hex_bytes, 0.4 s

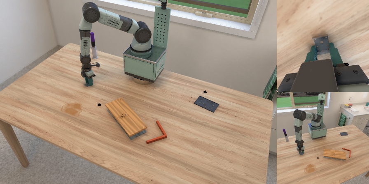R -358 1147 1407, 0 100 0, -67 0 74, 37. Camera 1160, 1 66 75, 100 -1 0

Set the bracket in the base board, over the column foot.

80080078E800800800B1B
